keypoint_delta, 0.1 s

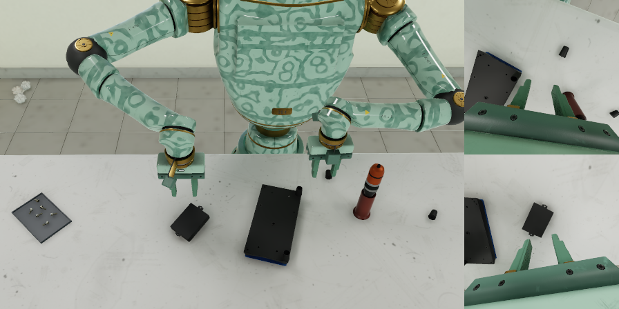R -114 881 712, 0 100 0, -100 0 -1, 41. L 260 910 805, 0 100 0, 100 0 7, 42. Base. Camera 1772, 1 72 69, 100 -1 0

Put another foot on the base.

L521502540500501496500501509 B500500500
